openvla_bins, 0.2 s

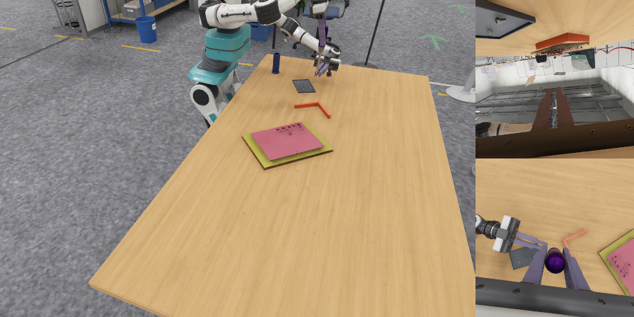R 390 -532 1387, 24 79 56, -34 61 -72, 32. L 401 -425 1522, -50 56 -66, 87 32 -38, 8. Base. Camera 783, 0 -76 -64

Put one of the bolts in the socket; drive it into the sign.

122 138 118 128 128 128 0 133 117 144 145 130 121 18 128 128 128
